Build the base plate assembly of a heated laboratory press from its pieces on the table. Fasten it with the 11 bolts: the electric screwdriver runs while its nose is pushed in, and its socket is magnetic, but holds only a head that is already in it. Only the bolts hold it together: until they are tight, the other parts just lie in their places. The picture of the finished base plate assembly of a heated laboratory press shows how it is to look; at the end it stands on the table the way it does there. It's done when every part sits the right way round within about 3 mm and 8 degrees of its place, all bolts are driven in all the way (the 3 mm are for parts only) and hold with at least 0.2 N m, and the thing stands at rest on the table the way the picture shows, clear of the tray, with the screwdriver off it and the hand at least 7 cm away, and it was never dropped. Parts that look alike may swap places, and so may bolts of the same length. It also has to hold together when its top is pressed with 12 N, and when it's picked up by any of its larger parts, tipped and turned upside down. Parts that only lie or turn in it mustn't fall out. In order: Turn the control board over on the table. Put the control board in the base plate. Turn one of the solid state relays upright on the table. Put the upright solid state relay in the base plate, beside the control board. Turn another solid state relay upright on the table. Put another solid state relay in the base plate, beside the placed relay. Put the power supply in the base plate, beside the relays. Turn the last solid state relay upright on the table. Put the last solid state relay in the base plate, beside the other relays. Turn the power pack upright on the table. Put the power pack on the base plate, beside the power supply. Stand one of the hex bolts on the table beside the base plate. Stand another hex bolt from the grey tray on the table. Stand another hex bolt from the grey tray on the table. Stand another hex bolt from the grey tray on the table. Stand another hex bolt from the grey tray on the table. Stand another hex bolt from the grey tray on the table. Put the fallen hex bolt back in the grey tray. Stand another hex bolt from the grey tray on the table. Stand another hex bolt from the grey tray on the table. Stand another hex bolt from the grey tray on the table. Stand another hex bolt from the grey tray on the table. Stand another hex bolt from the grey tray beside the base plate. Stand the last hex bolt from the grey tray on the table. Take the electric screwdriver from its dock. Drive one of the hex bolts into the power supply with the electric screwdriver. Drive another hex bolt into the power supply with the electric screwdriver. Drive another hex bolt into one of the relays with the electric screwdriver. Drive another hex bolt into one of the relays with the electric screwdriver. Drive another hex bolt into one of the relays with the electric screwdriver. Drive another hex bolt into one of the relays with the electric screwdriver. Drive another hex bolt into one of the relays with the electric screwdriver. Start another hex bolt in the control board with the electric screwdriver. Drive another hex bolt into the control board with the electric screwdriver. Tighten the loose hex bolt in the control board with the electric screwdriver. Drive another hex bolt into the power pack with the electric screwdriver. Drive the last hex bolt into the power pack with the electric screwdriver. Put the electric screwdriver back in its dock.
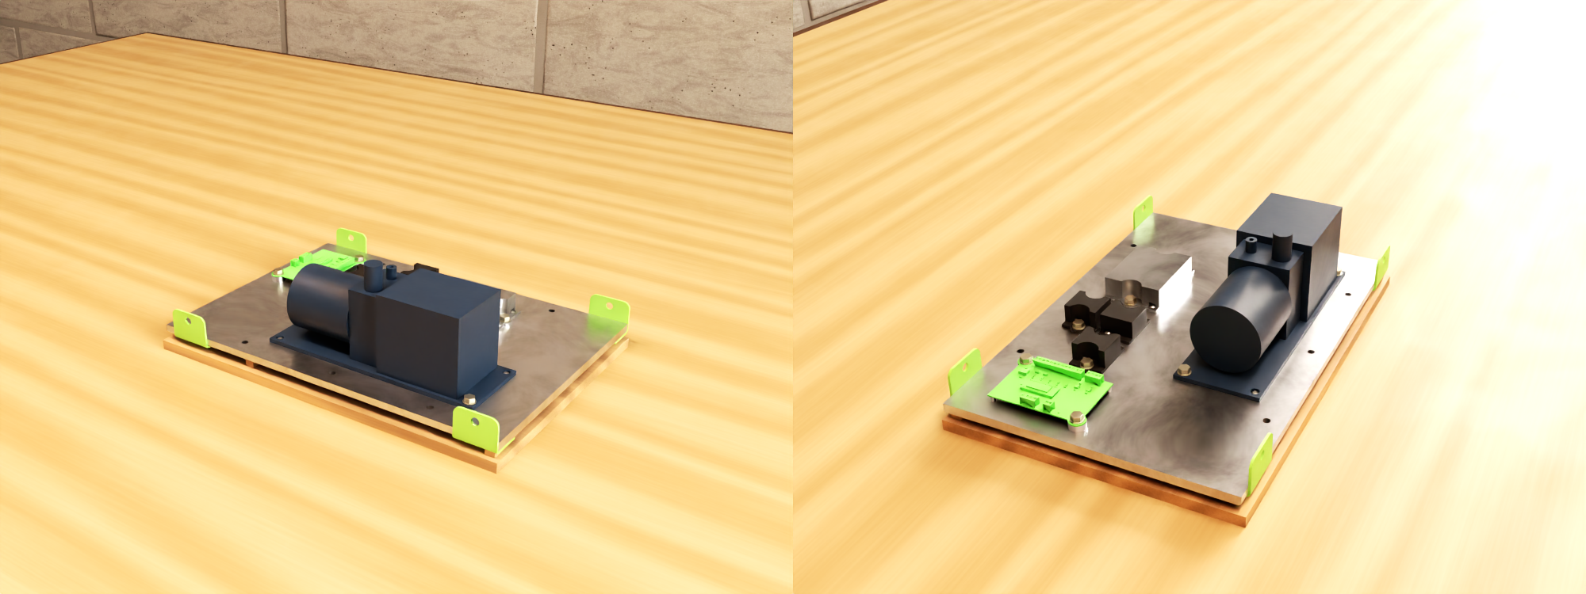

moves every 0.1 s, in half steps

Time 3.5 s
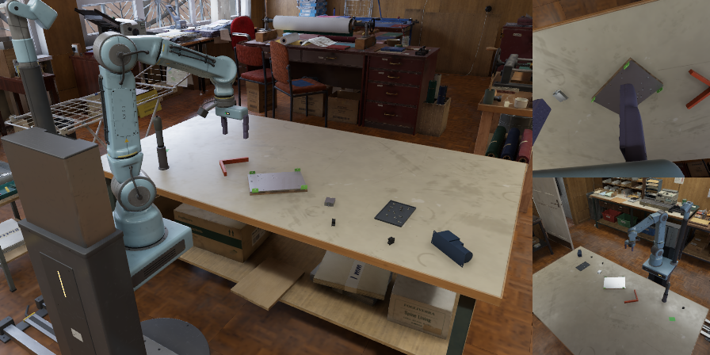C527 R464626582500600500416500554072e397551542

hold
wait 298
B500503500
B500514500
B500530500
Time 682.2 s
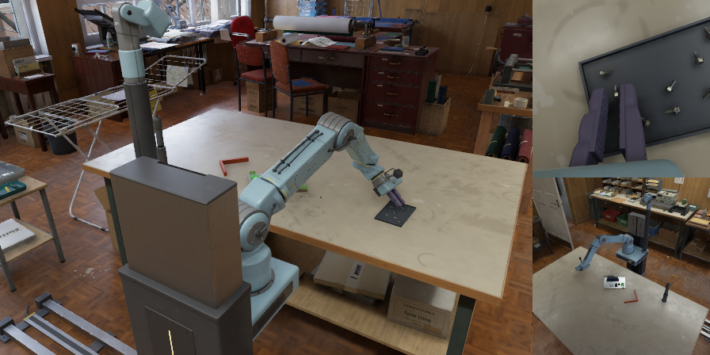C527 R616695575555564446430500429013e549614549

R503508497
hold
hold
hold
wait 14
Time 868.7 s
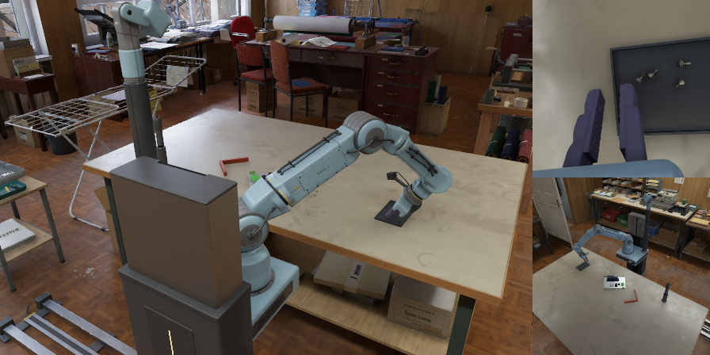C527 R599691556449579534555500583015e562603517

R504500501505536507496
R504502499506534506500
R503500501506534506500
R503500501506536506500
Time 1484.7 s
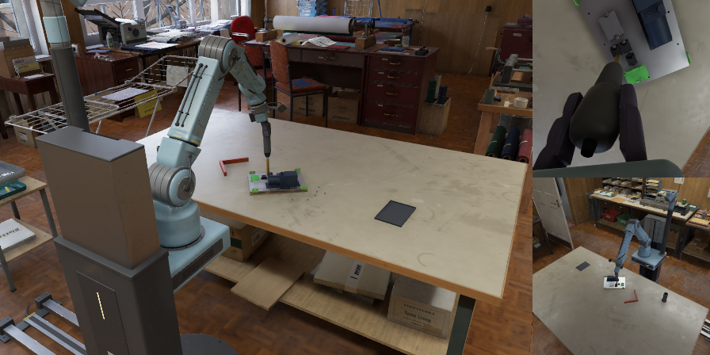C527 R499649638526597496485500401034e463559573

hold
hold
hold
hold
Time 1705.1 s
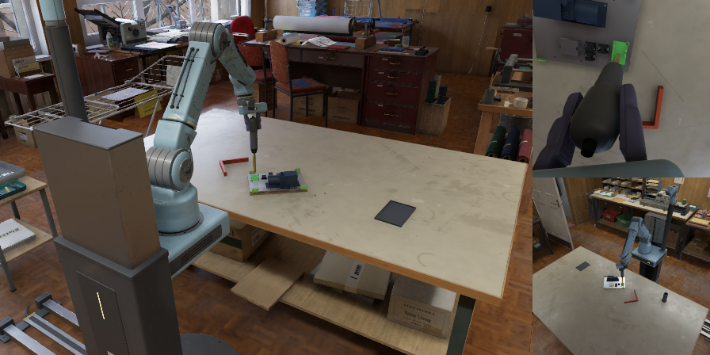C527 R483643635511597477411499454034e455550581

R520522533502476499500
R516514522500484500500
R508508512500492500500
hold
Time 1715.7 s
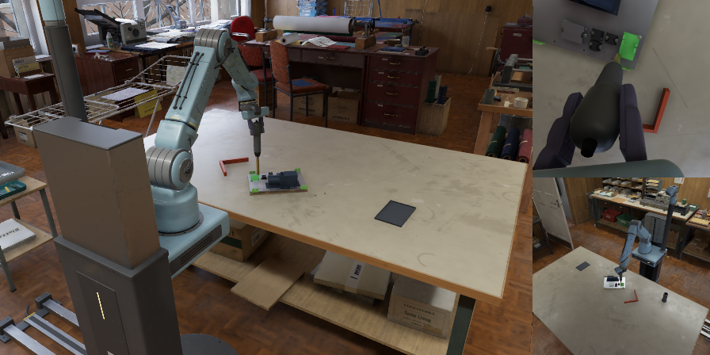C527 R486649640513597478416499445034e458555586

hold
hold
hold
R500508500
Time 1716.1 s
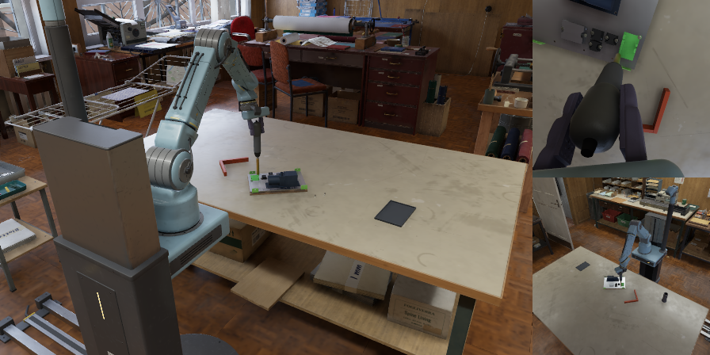C527 R486649640513597478416499445034e458556586

hold
hold
hold
hold
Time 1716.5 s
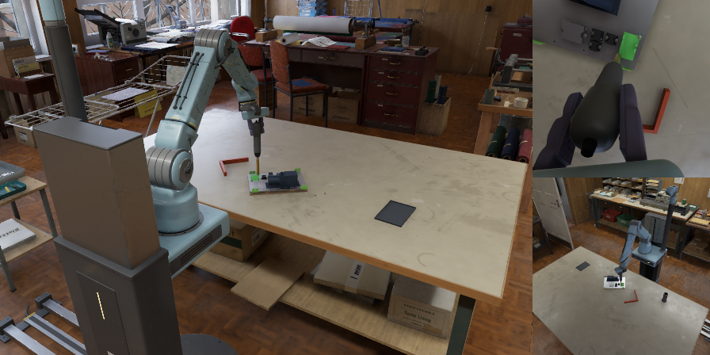C527 R486649640514597478416499445034e458556586

R502508499
hold
hold
hold
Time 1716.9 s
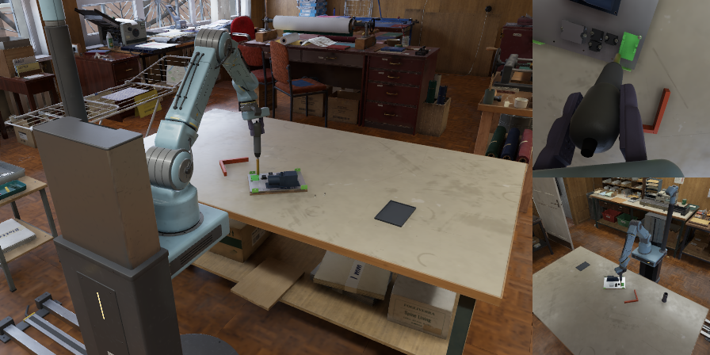C527 R486650640513597478417499445034e458556586

R500508500
hold
hold
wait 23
R500506500
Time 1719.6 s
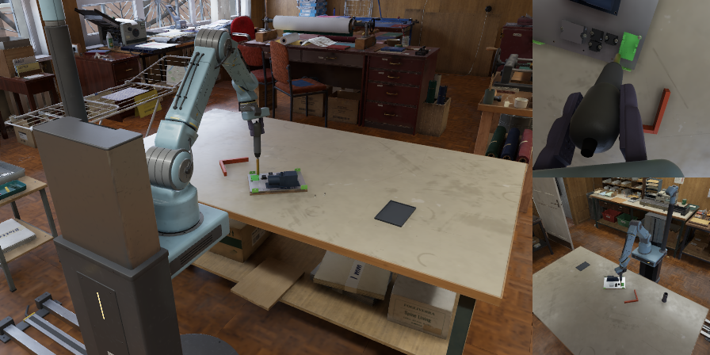C527 R486650640513597478416499445034e458556586

R500500500
R500496500
hold
R500506500
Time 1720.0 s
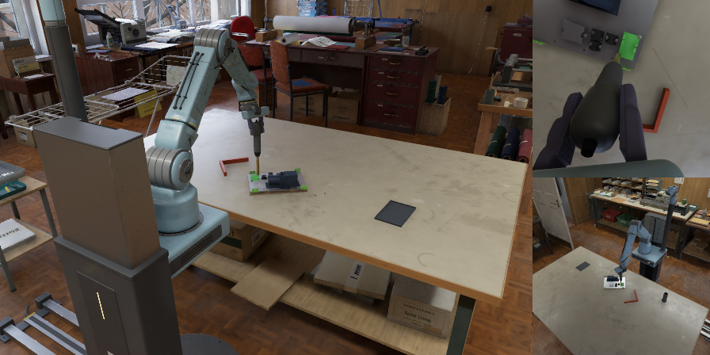C527 R486649640513597478416499445034e458555585

R500510500
R501512502
R501510502
R500508500
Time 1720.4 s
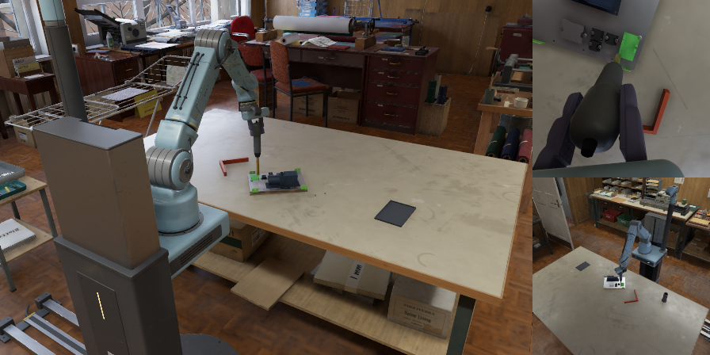C527 R486650640514597478417499444034e458556586

hold
hold
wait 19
R500504500
R500500500
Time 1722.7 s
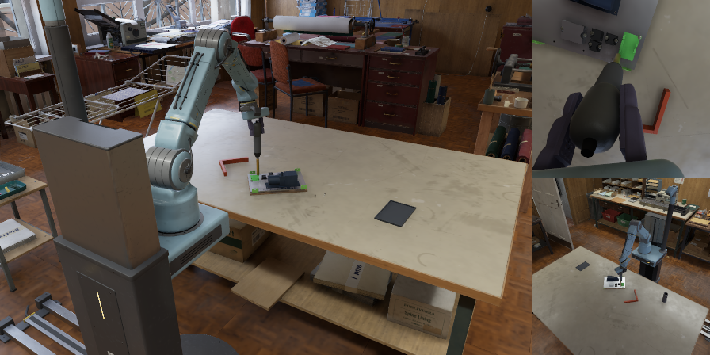C527 R485649640514597478416499445034e458556586

R500496500
R500494500
R500488500
R500476500
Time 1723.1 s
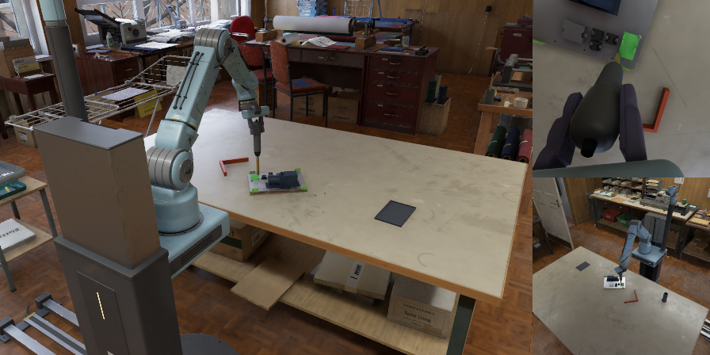C527 R486647640513597478416499445034e458555585

R499464498
R500462500
R501460502
R500466500
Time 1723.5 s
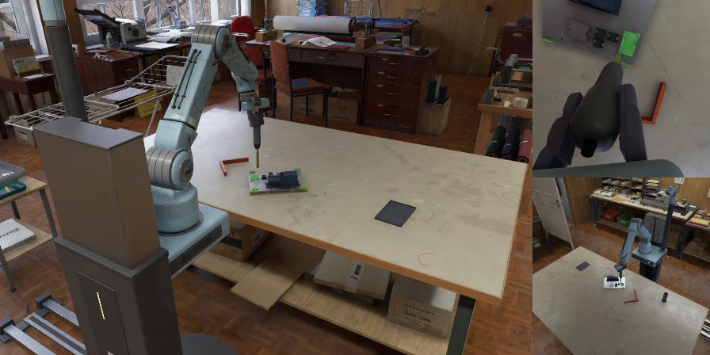C527 R486639640513597478416499445034e457552583

R499478498
R500490500
hold
R500498500
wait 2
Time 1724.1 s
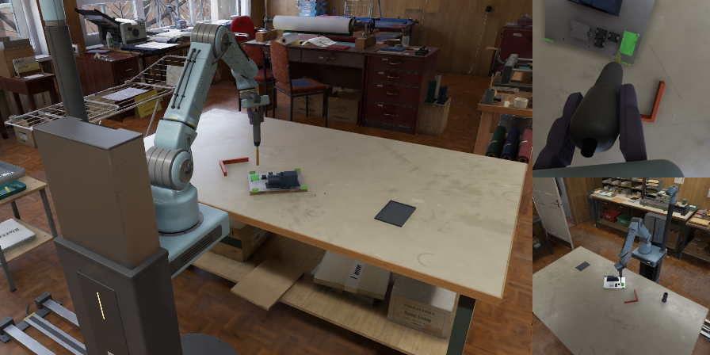C527 R486638640513597478416499445034e456551582

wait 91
R499500498500496500500
R498502494500492500500
R495504487500486500500
R493508479500478500500
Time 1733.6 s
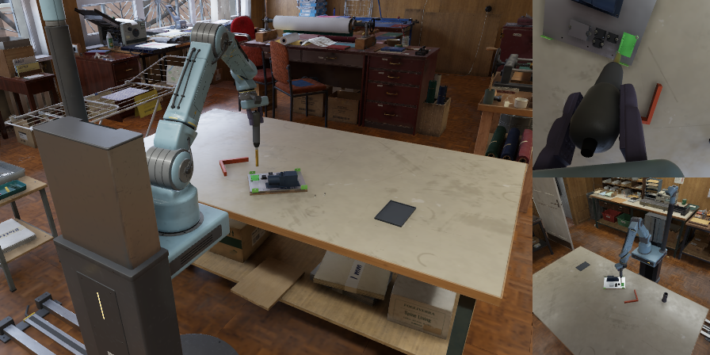C527 R485638638514597479420499440034e456550581

R491512474500472500500
R490514472502470499500
R490514472502470499500
R492516471500468500500
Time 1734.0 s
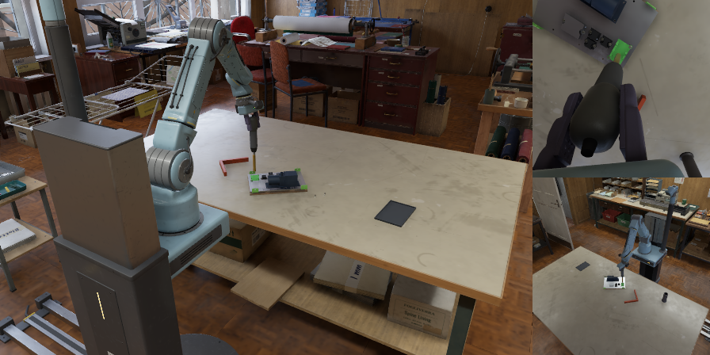C527 R483642632519597483435499424034e455546576

R493518475500470500500
R492518477500474500500
R491514482500480500500
R493510487499486498500
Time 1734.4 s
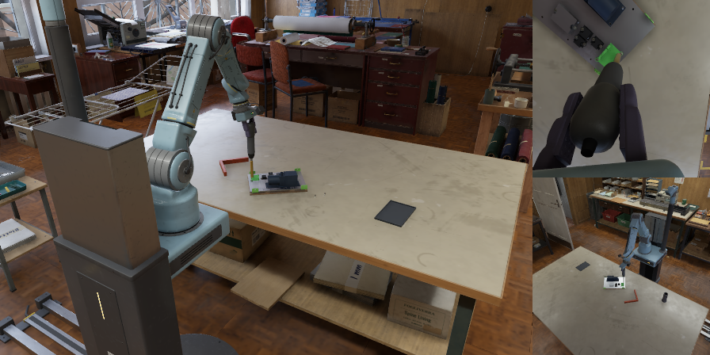C527 R481646627522597487452499412034e455544573

R498506494
R499502498500498500500
hold
hold
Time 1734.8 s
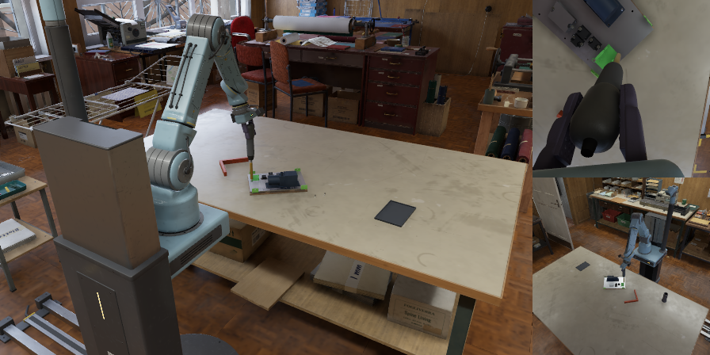C527 R481647627523597487454499411034e455544573

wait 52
R498500501
R497502503
hold
hold
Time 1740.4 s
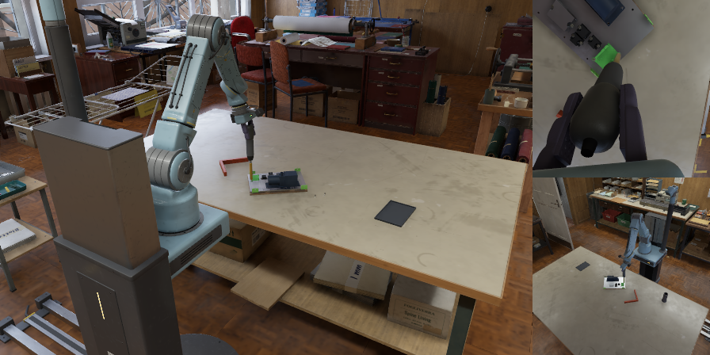C527 R481648627522597487454499411034e455545574

hold
hold
hold
hold
hold
hold
hold
hold
hold
hold
hold
hold
hold
hold
hold
hold
R499498498
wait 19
R502498499
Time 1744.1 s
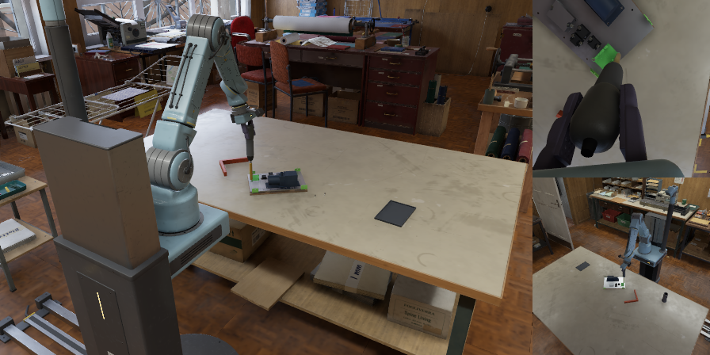C527 R481648627522597487454499411034e455544573

hold
hold
hold
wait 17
R500502500e497510497
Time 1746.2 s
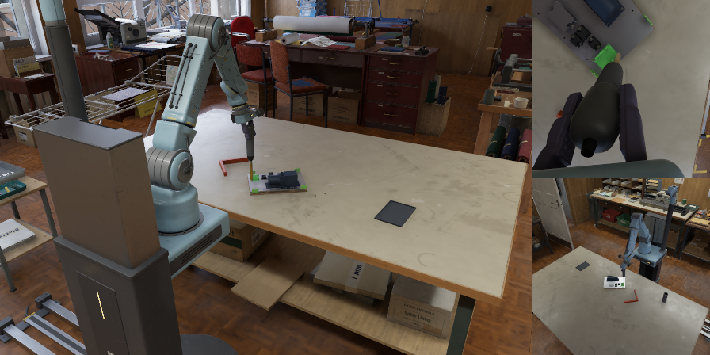C527 R481648627522597487454499411034e455544573

R500506500
R498504501
R500500500
hold
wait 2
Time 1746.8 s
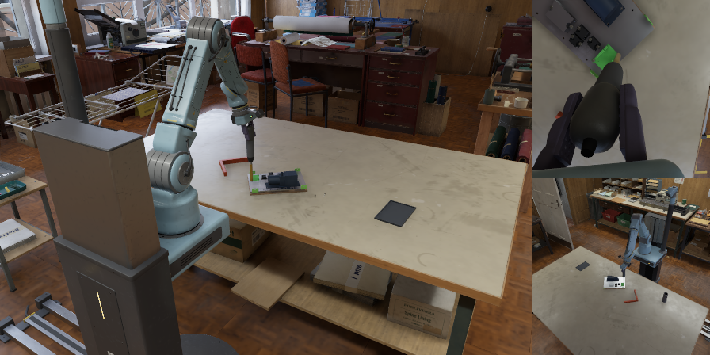C527 R481649627523597488454499411034e455546573

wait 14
R500500500
R500504500
R500506500
R500506500
R500506500
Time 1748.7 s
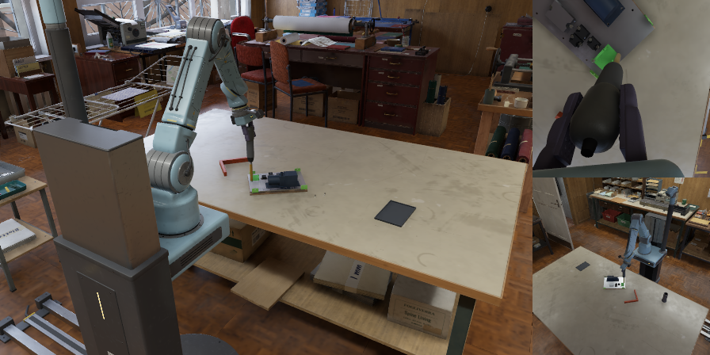C527 R481649627523597488454499411034e455546573

R500506500
R500506500
R500506500
R500506500
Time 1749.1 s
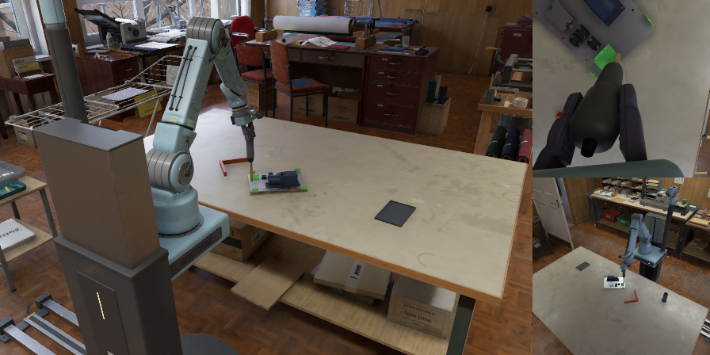C527 R481649627523597488455499411034e455546573

hold
R500506500
hold
R500508500
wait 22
R500504500
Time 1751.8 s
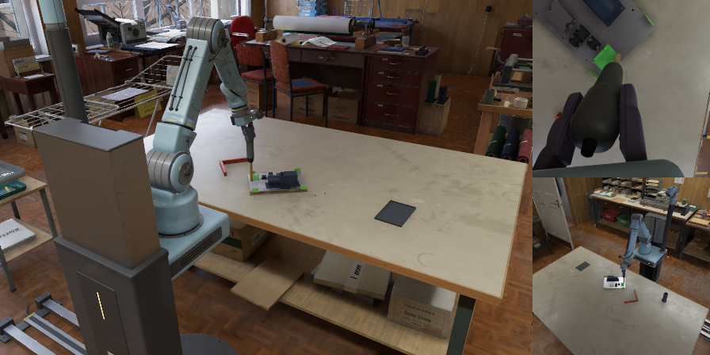C527 R481650627523597488455499411034e455546574

R500500500
R500498500
R500494500
R500490500
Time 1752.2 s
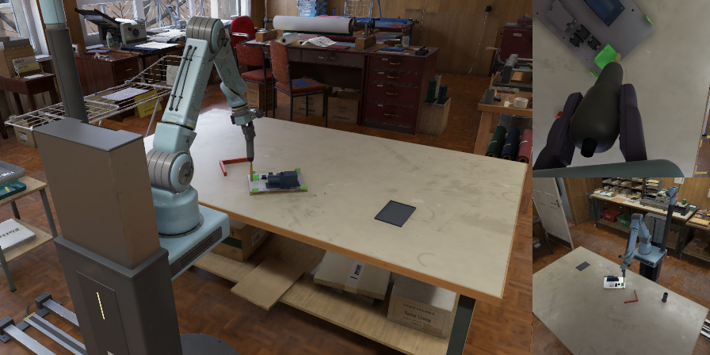C527 R481649627523597488454499411034e455546573

R500480500
R498468501
R498462501
R500458500
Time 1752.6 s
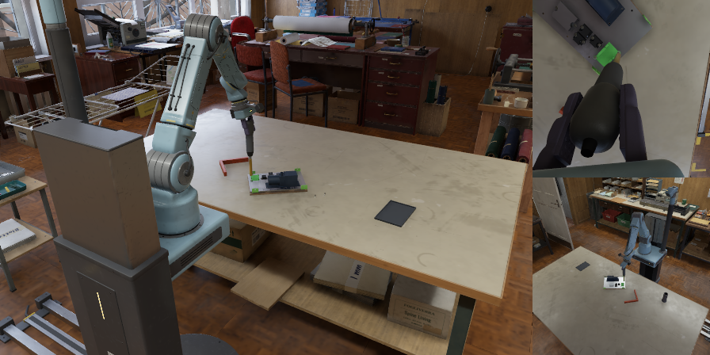C527 R481642627522597487454499411034e454544570

R499464498
R498474501
R498484501
R500494500
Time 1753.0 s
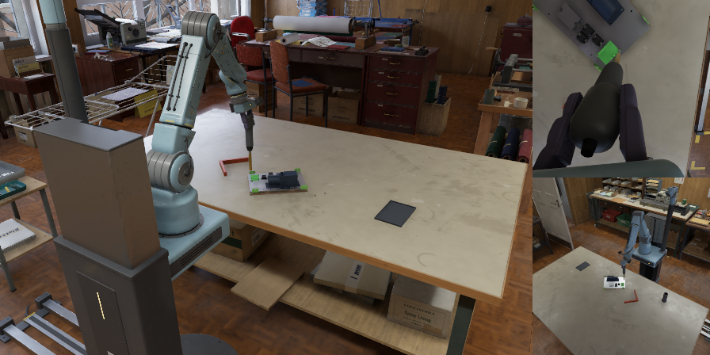C527 R480637627522597487454499411034e452542568

hold
hold
R500498500
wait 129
R502496499
R511488496500498500500
R526480489500494500500
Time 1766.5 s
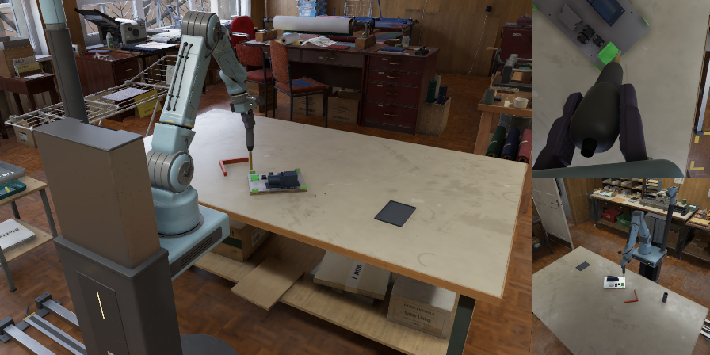C527 R482636626522597487455499411034e453541567

R548474479500490500500
R564474471502486499500
R575480467502484499500
R583488464500482500500
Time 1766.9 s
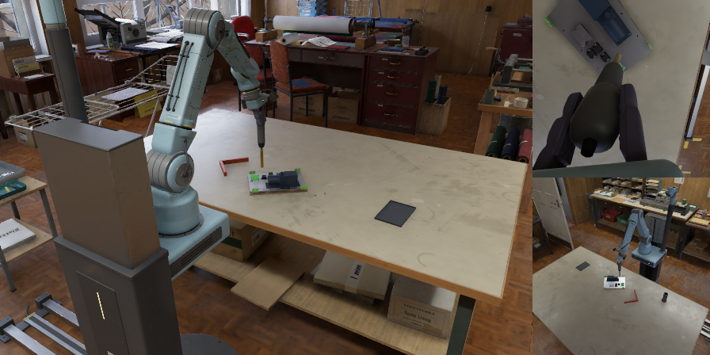C527 R494632620524597490464499407034e456539561

R586494463500482500500
R586500463500482500500
R584504461502482499500
R586510461502482499500
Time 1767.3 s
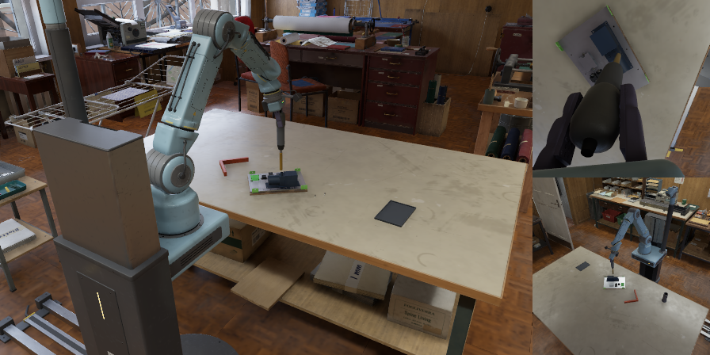C527 R514632612525597494478499403034e464540556

R582514462500482500500
R579520465500482500500
R579528465500484500500
R574538465500486500500
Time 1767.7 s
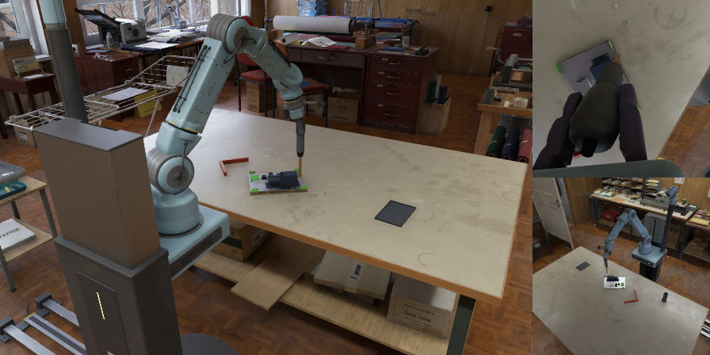C527 R531637604525597497491499400034e474544553

R562550471502486499500
R548552479502488499500
R528542488
R513526495500498500500
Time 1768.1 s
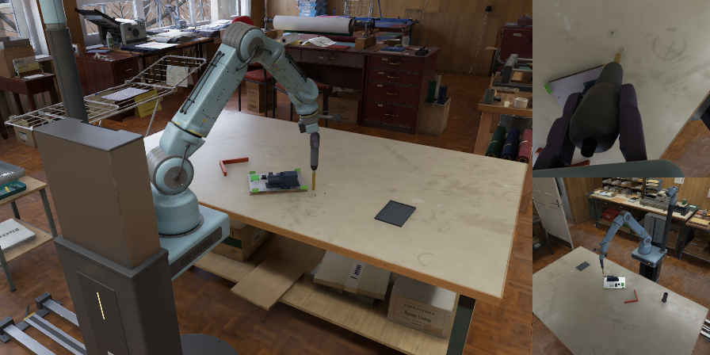C527 R542648599525597499499500400034e484549552

R502510499
hold
hold
R500498500
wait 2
